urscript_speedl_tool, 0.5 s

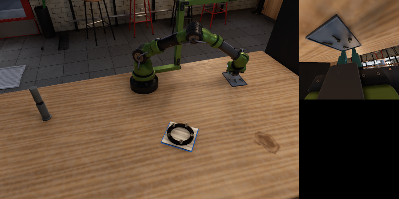R 487 733 1107, 14 76 64, -98 0 20, 20. Camera 782, -1 65 76, 100 2 0

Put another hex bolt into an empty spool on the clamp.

speedl(in_tool([-0.025, -0.038, 0.003, -0.43, 0.00, -0.49]), a=5)
rq_move(202)
